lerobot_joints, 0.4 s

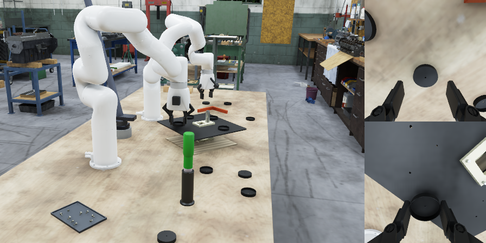R joints 55 -12 -6 148 -2 44 -40, 298 -58 124, 0 0 -100, 100 0 0, 51. L joints -18 26 -43 122 27 42 -118, 311 757 56, 0 0 -100, -64 -77 0, 71. Camera 630 -1581 596, -19 94 -29, 98 21 2
{"right_j1.pos": 54.5, "right_j2.pos": -11.6, "right_j3.pos": -5.7, "right_j4.pos": 148.0, "right_j5.pos": -1.6, "right_j6.pos": 43.5, "right_j7.pos": -39.9, "right_grip.pos": 57, "left_j1.pos": -17.9, "left_j2.pos": 26.5, "left_j3.pos": -42.9, "left_j4.pos": 121.5, "left_j5.pos": 27.1, "left_j6.pos": 41.9, "left_j7.pos": -118.4, "left_grip.pos": 80}

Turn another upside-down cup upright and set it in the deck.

{"right_j1.pos": 54.5, "right_j2.pos": -10.5, "right_j3.pos": -5.8, "right_j4.pos": 148.4, "right_j5.pos": -1.5, "right_j6.pos": 42.0, "right_j7.pos": -40.0, "right_grip.pos": 47, "left_j1.pos": -19.5, "left_j2.pos": 28.6, "left_j3.pos": -40.8, "left_j4.pos": 121.6, "left_j5.pos": 29.3, "left_j6.pos": 40.0, "left_j7.pos": -119.9, "left_grip.pos": 75}
